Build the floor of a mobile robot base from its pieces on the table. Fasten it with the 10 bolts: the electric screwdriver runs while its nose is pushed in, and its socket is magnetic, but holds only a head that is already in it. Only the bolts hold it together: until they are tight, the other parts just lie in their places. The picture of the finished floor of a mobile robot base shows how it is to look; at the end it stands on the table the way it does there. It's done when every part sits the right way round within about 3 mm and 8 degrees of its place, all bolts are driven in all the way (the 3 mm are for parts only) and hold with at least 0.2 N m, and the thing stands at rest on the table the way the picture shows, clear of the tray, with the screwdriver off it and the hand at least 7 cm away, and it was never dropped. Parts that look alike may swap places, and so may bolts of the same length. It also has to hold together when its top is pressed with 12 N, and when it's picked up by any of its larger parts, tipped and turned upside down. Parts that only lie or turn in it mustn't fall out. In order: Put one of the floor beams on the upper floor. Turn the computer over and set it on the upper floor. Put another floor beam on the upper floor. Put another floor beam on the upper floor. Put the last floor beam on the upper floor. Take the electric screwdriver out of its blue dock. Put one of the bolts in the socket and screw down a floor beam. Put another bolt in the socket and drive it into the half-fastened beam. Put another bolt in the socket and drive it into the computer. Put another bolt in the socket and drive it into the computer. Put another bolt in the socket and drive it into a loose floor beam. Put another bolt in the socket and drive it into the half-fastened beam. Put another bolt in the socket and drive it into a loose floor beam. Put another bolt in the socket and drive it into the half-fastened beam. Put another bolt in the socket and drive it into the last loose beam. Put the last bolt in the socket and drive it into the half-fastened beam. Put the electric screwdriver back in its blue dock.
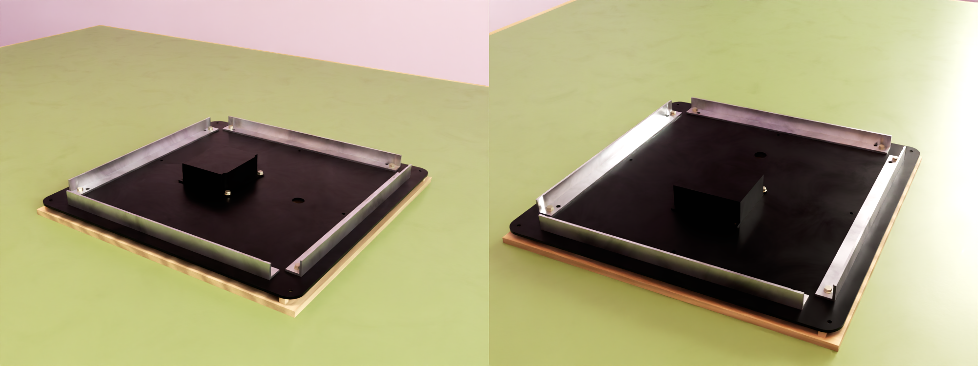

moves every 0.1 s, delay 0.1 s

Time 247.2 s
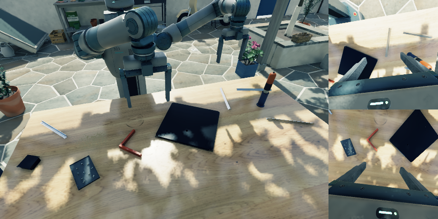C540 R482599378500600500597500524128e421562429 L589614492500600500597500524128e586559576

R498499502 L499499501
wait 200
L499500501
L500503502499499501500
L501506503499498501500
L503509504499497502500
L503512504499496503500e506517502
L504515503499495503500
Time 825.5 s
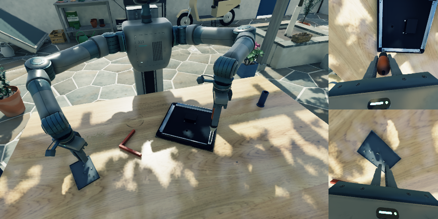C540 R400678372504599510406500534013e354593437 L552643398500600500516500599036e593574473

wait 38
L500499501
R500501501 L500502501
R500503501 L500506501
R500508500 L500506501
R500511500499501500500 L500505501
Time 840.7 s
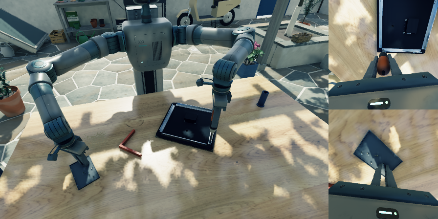C540 R399685372504599510406500535013e355596437 L552646397501600500516499599036e593576472

R501500501500500500487
hold
hold
hold
hold
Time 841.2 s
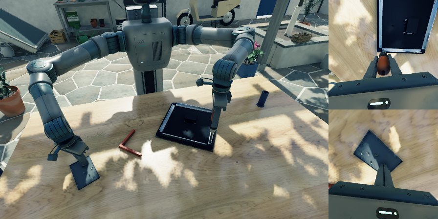C540 R399685372504599510406500535001e355596436 L552646398501600500516499599036e593576472

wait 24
R501498501 L500502501
R501496501 L500501501
R501490501 L500498501
R501482501 L501494502
R503475502499498501500 L501487502
R506472504498496501500e501485499 L501479503
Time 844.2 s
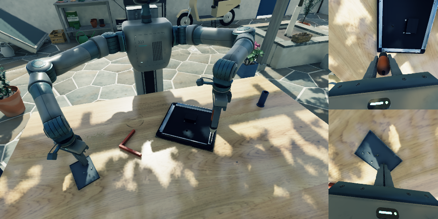C540 R400682372504599509406500535002e354594437 L552645397501600500516499599036e593575473

R512475506496492502500 L499469504500499501500
R517481509494488502500 L498465505500498500500
R523489512492484502500 L495469507500496500500
R527494513491481502500 L493473508500494500500
R529497514490479501500 L490479510500493500500
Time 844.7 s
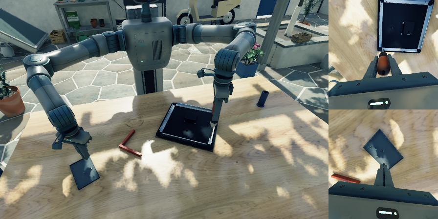C540 R405674374500600502402500521002e352589438 L551634399500600500513500599036e593569474

R530498515489478501500 L489483511500492500500
R531498515489477500500 L488486512500492500500
R531498515488477499500 L487488513500491500500
R532497514489478498500 L488489513500491500500
R532497515489478497500e497499502 L488489514500491500500
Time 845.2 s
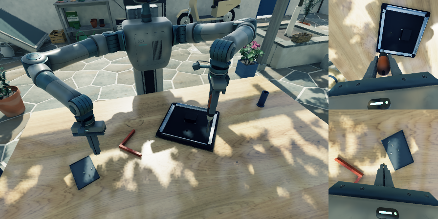C540 R418674380501599486401500489002e350589440 L546628403500600500501500600036e593565475

R533497515489478497500 L488489513500491500500
R533498515489477496500 L488489513500491500500
R534499516489477496500 L488490513500491500500
R534499516489478495500 L488490512500491500500
R535498517490478494500 L487490513500491500500
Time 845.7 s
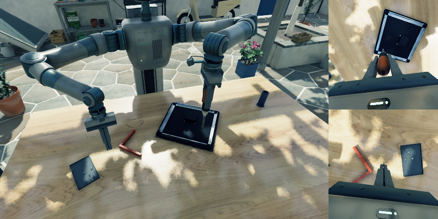C540 R431673386512596473409500458002e348589441 L541625407500600500488500599036e593561476

R536497517490478493500 L487490513500491500500
R536496518491477493500e498506502 L487490513500491500500
R536497518491478492500 L487490513500491500500
R535496518491478492500 L487492514500491500500
R535497518492478491500 L487492513500491500500
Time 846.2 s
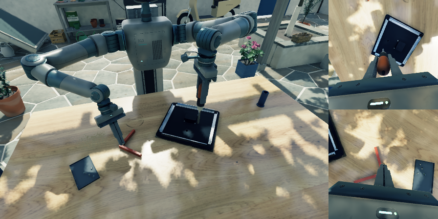C540 R445673392530589467427500432002e347592442 L536622412500600500476500597036e592559477

R535497519492477491500e499507501 L488493513500491500500e495492502
R534498520493477490500 L488494513500491500500
R534497520493477490500 L488494513500491500500
R534496520494478489500 L487493513500491500500
R535496521495478489500 L487494513500491500500
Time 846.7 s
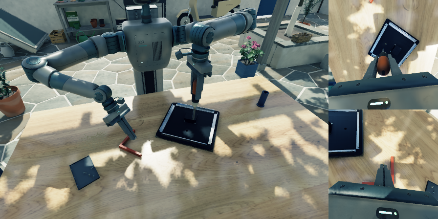C540 R459672400552581472452500412002e346596443 L530619417500600500463500593036e590556478

R535497521496478489500e507505494 L487494514500491500500
R536497521496478489500 L488495513500491500500
R535496521497478488500 L488495513500491500500
R535495522498478488500 L487495513500491500500
R535495521498478488500 L487495514500491500500
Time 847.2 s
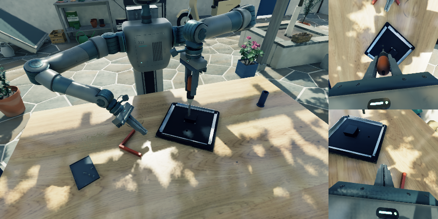C540 R473671408570570487482501402002e349598441 L525618422501600500452500587036e588553478

R535495522499478488500 L487496514500491500500
R534496523499477488500 L488497513500491500500
R533496523500477488500 L488497513500491500500
R531497523501477488500 L488497513500491500500
R531496524502477487500 L487497513500491500500
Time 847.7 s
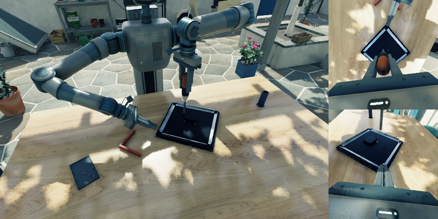C540 R487670417581558511513501401002e356612437 L520617426501600500441500580036e587550478

R531495524503478487500 L487498513500491500500
R531494525503478488500 L487498513500491500500
R531493525504478488500 L487498513500491500500
R530494525505478489500e546529488 L488499513500491501500
R529495525506478489500 L489500513500491501500
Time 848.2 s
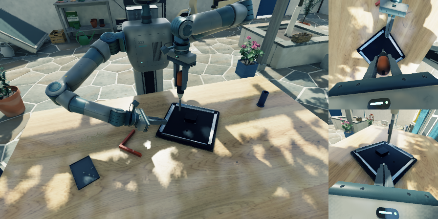C540 R499668426581543540544500410002e370628434 L514617431501600500431500572036e584548478

R527495523505479490500 L491503512500492500500
R524496520505482492500 L493507512500493500500
R519496515504486494500 L495510510
R513498511503490496500 L498512509500497500500
R508499508502494498500 L501511506
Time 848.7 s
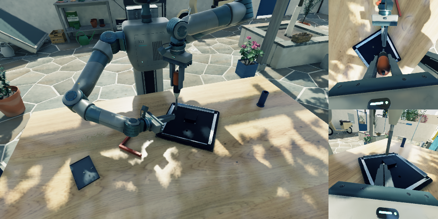C540 R509667434572530563566500425002e387635431 L510620435500600500424500565036e584547477

L502508504
R501499502500499500500 L501505502
hold
hold
L500498502
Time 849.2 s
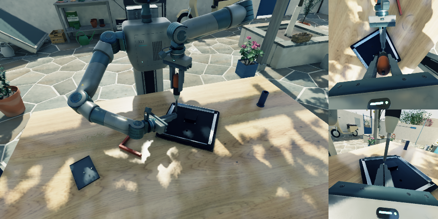C540 R510667436570528566569500427002e389636430 L511624436500600500423500564036e585549477

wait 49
L499499500
L497501498
L497502497
L497503498
R500498501 L499503500e498501498
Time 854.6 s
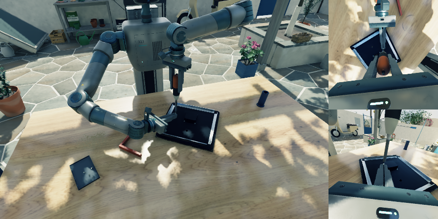C540 R510667436570528566569500427002e389636430 L510625435501600500423500564036e584549476

L499502501
L500501501500504500500
L500501501500509500500
L500501501500524500500
L500500502500542500500
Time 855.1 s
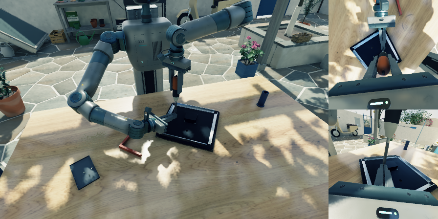C540 R510667436570528566569500427002e389635430 L510626435500600501427500569036e584550476

L500500502500556500500e504518494
L500500503500564500500
L501500503500566500500
L501500503500567500500e505520494
L501500503500553500500
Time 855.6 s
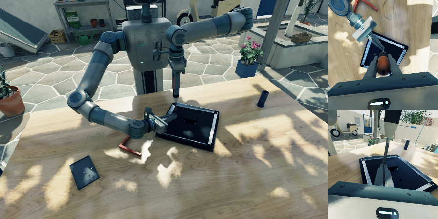C540 R510667436569529566569500427002e389636430 L510626436501600500499500600036e586558473

L501500502500530500500
L500499502500499500500
L500499501500471500500
L499499501500451499500e495487503
L500499500500440499500
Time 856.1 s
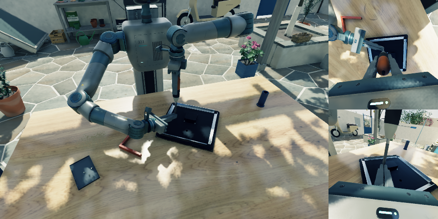C540 R510667436569529566569500427001e389636430 L510627436500600500508500600036e586558474

L500499500500435499500
L501498500500434500500e495482505
L501499500500450500500
L501498501500477500500
L500498501500497499500
